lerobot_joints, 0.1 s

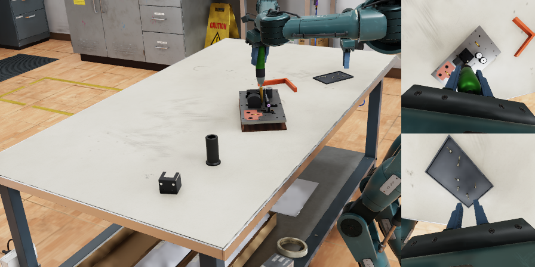R joints 61 80 -86 94 -98 66 -9, 386 -473 59, 0 0 -100, 43 -90 0, 26. L joints 87 21 -87 84 -102 79 -142, 545 38 212, 22 -12 -97, -44 -90 1, 34. Torso joints 411. Base. Camera -280 1661 776, 51 -75 -42, -84 -53 -7
{"right_j1.pos": 60.7, "right_j2.pos": 79.5, "right_j3.pos": -85.6, "right_j4.pos": 94.4, "right_j5.pos": -97.6, "right_j6.pos": 66.2, "right_j7.pos": -9.4, "right_grip.pos": 23, "left_j1.pos": 86.5, "left_j2.pos": 21.0, "left_j3.pos": -87.4, "left_j4.pos": 84.2, "left_j5.pos": -102.1, "left_j6.pos": 79.2, "left_j7.pos": -141.9, "left_grip.pos": 31, "t1.pos": 411.4, "forward.pos": 0.0, "left.pos": 0.0, "turn_left.pos": 0.0}

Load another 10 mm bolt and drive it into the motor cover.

{"right_j1.pos": 60.7, "right_j2.pos": 79.5, "right_j3.pos": -85.6, "right_j4.pos": 94.4, "right_j5.pos": -97.6, "right_j6.pos": 66.1, "right_j7.pos": -9.4, "right_grip.pos": 23, "left_j1.pos": 86.4, "left_j2.pos": 20.8, "left_j3.pos": -87.6, "left_j4.pos": 84.1, "left_j5.pos": -102.3, "left_j6.pos": 79.2, "left_j7.pos": -141.8, "left_grip.pos": 0, "t1.pos": 411.5, "forward.pos": 0.0, "left.pos": -0.1, "turn_left.pos": 0.0}
